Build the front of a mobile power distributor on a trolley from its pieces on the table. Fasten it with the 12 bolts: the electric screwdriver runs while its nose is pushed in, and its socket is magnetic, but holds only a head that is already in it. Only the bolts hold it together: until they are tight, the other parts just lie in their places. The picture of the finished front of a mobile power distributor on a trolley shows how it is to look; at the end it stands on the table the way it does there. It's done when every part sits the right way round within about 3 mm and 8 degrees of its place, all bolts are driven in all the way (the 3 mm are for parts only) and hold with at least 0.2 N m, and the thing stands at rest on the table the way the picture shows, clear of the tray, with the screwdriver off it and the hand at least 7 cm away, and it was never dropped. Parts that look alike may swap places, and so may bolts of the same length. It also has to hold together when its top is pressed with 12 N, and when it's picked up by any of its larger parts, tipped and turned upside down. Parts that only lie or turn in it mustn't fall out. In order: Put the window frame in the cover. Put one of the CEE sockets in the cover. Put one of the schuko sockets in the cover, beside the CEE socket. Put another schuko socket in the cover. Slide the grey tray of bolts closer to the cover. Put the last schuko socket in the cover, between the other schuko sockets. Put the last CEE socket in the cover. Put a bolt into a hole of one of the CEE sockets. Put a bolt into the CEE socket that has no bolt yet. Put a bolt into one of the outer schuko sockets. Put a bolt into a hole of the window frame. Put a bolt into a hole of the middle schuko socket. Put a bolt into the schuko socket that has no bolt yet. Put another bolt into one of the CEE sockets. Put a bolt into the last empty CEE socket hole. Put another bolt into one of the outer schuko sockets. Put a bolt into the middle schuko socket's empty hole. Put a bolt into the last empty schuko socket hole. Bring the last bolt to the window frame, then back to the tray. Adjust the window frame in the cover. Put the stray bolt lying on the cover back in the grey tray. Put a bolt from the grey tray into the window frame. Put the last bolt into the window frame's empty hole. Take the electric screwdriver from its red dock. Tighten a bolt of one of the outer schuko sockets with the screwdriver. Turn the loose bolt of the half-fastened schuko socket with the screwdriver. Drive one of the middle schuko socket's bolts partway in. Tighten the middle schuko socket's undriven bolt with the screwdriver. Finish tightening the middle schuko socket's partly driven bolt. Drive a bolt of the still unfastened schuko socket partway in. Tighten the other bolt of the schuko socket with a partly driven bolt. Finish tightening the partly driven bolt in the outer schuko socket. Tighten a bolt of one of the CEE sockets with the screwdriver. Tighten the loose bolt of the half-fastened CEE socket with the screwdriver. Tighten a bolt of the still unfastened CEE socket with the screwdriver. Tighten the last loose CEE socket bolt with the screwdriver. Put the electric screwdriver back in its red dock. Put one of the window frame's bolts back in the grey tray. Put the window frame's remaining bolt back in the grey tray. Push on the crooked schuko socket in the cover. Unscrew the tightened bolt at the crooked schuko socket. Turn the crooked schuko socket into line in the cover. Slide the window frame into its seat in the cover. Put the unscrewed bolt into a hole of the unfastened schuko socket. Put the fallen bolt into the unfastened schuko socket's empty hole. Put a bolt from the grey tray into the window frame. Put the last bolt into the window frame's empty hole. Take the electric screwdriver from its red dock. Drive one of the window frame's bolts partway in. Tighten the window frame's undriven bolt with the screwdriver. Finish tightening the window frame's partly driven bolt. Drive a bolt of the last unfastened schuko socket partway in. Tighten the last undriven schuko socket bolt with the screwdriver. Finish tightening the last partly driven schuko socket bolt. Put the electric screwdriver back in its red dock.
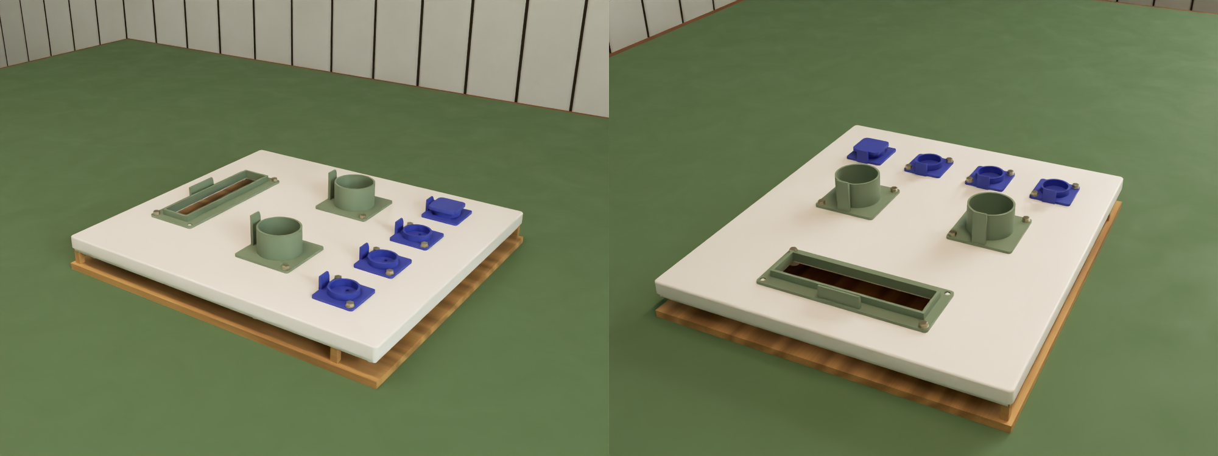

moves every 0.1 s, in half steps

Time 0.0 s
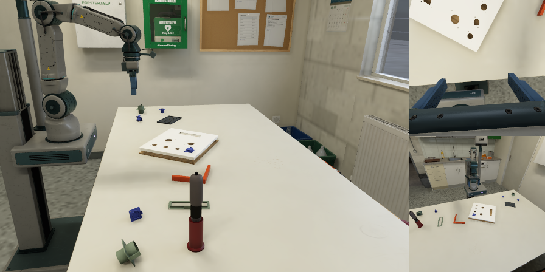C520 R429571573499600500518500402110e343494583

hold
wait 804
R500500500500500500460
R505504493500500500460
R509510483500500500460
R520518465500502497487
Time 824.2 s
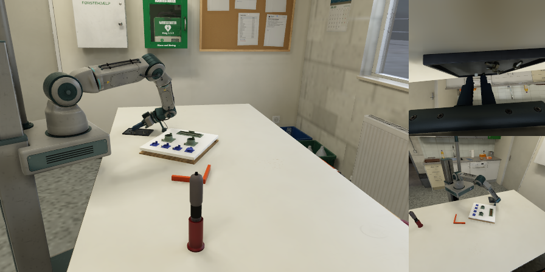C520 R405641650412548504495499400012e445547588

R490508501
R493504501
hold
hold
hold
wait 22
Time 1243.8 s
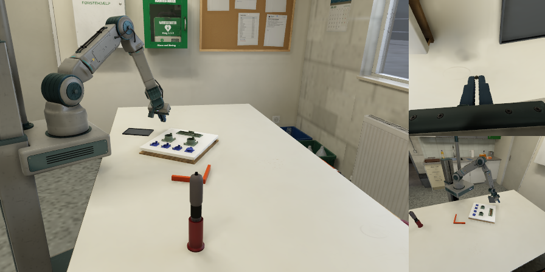C520 R446632662512580558403498523006e409508597

R414502468541496489500e391526559
R415504456540496490500e396546558
R417506449539494492500e396564558
R420508449534494493500e400582554
R437512455528494495500e419582545
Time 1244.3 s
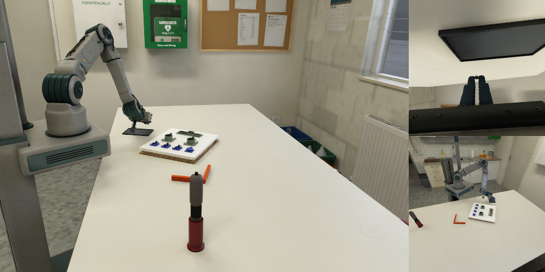C520 R423632652514552584401500517006e381520611

R453514464521496497500e441576533
R473516476513498499500e462558521
R485516487e477540513
hold
R499506499500500500500
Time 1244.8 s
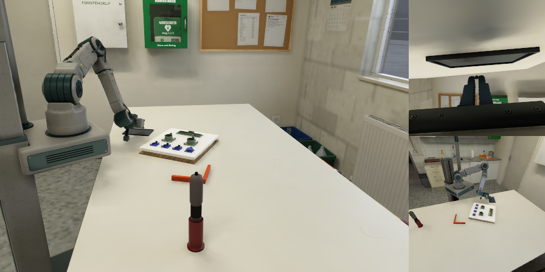C520 R416635646513543589401500515006e371532617

hold
hold
hold
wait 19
R500506500
R501512501
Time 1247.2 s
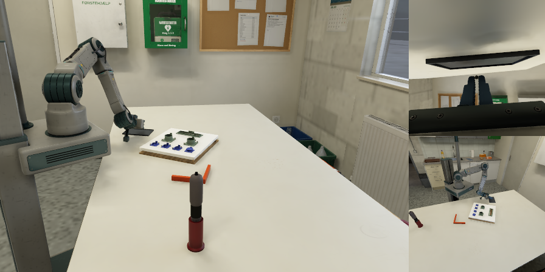C520 R416636646513543589401500515006e371533617

R501520501
R500524500
R497520500e494526505
R499512501e484524504
R500508500e479522503
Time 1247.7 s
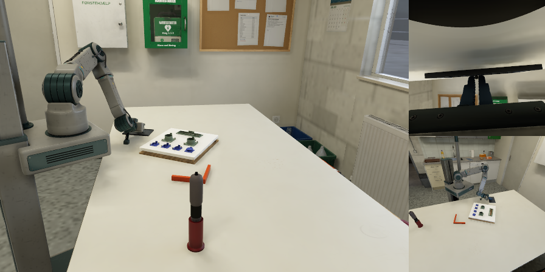C520 R416641647513543589401500515006e370538618

R500506500e480518502
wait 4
R500500500
hold
hold
R500500500501498501515
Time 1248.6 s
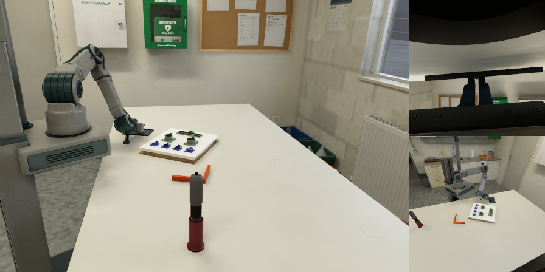C520 R416642647513543589401500515006e368541619

R500500500501498501510
R501500499500500500500
hold
hold
hold
hold
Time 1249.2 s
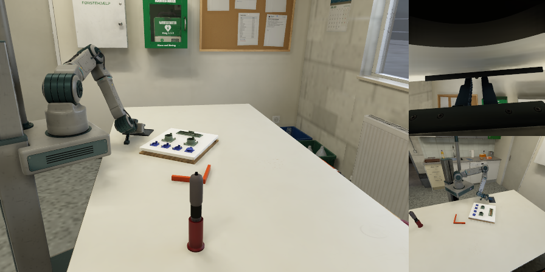C520 R416642647513543590401499514016e368541619

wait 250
R499496501
R501492501500502500500
R510488499496506501500
R524486494491514502500
R543482490484528504500
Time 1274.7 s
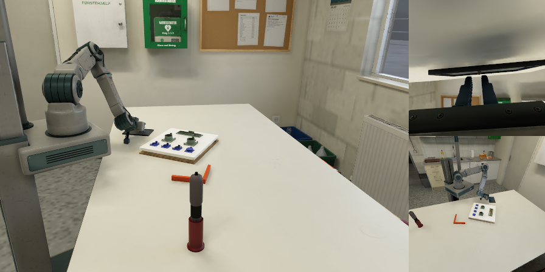C520 R418639646517545588402499519016e368537618

R561480487477540508540
R579480482470550512540
R589480475467558514524
R590480471468562519500
R589480470469564523500
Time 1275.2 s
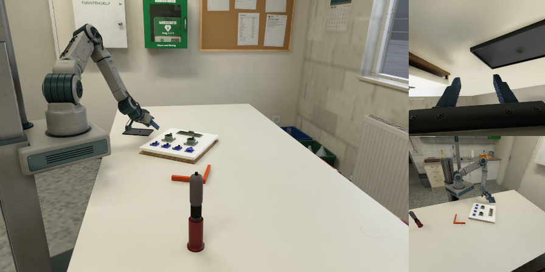C520 R437634641544567560420499560058e371516610

R588480468471564527500
R586480467472564529500
R582478462476562530500
R578478461482562533500
R577476462486562535500
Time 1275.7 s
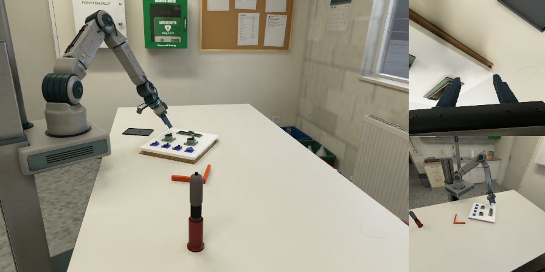C520 R459629633544588516465500594058e392503600

R575476463490562536500e606494456
R574476465494562538500
R571478467497560538500
R568482470500558535500
R560488474503552533500
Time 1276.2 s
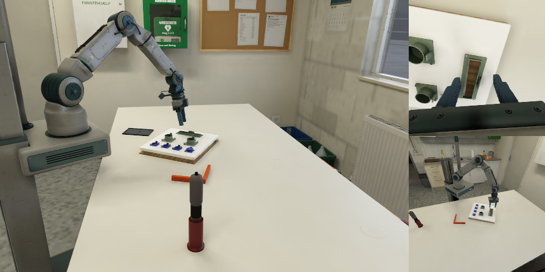C520 R478623624516599495519502598058e418505589

R547494481505542526500
R535502484504530519500
R517508492504516510500
R506510495501506504500
R500506497500502500500
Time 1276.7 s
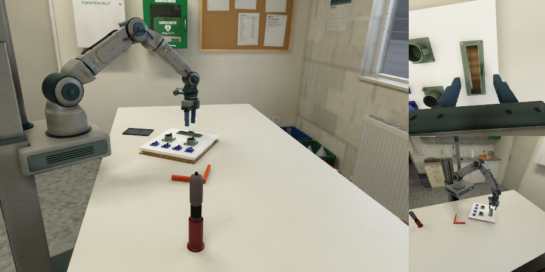C520 R485623621500600496541504591058e429510585

hold
hold
hold
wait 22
R501502499500500500496
R501510499
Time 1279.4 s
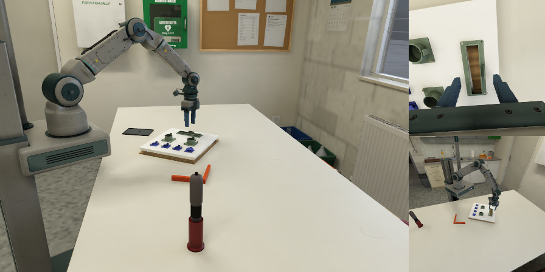C520 R485624621500600496542504591054e429510586

R501522499
R499536499
R499540499
R499538499e508522512
R500530500
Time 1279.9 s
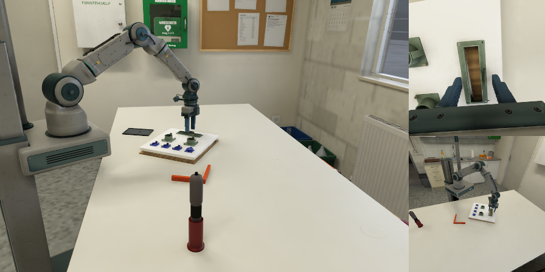C520 R485631621500600496542504591054e431515587

R500518500
R500510500
hold
R500500500
hold
hold
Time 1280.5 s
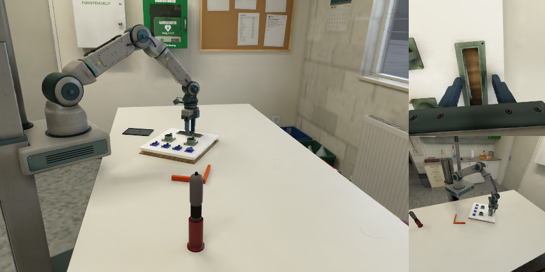C520 R485635621500600496542504591054e432517588

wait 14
R500500500500500500460
R500500500500500500460
R500500500500500500463
R500500500
hold
hold
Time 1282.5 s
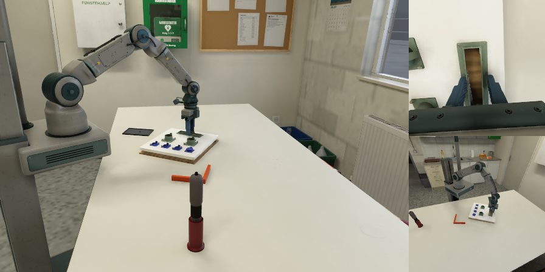C520 R485635620500600496542504591036e432517588

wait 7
R500498500
R500494500
R501490501503498500500
R501490501504496499500
R501492501506494497500
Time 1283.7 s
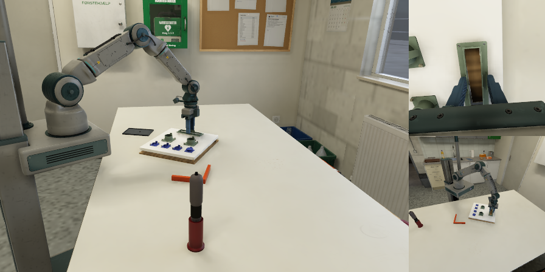C520 R485633621500600498540502592036e432515587

R500494503506494497500
hold
hold
hold
hold
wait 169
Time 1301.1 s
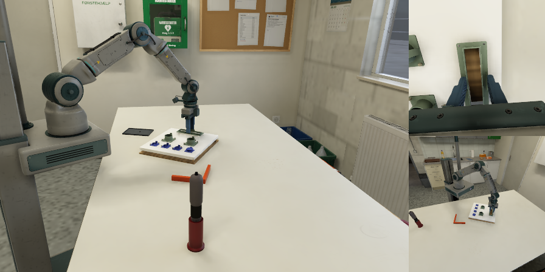C520 R486632621501600500538500592036e432514586

R500504500500498500500
R500508500500496500500
R500508500
R500506500
R499506501
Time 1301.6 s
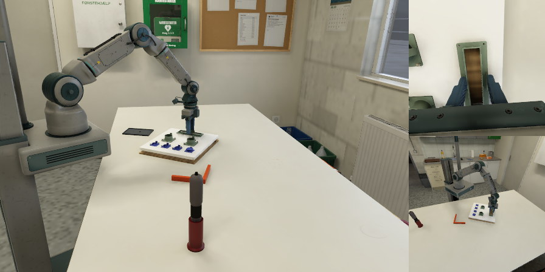C520 R486634621501600500536500593036e432515586

R497506500
R500504500
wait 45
R500502500
hold
hold
R500502500
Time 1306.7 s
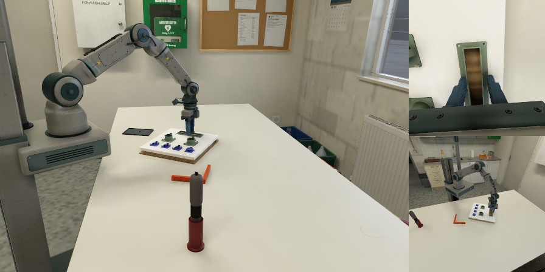C520 R485635621502600500537500593036e432515586

hold
hold
hold
hold
hold
hold
hold
hold
hold
hold
hold
hold
hold
hold
R500502500500500500500
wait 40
R500502500500500500514
hold
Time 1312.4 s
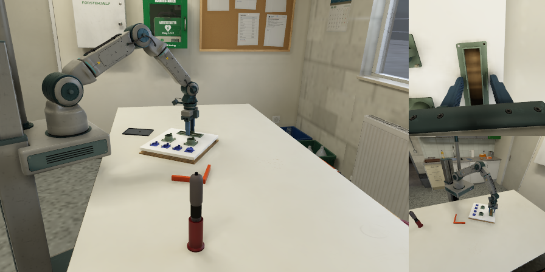C520 R485635621502600499537500593048e432515587

hold
hold
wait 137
R500498500
R500496500
R500490500
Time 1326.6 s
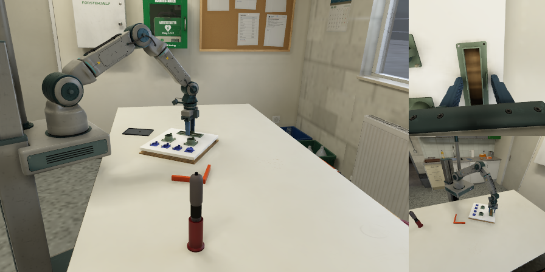C520 R485635621502600499537500593050e432515586

R501482499500502500500
R502476493500510500500
R503472486500522500500
R507476475501538501462
R510480466501554501500e490486498
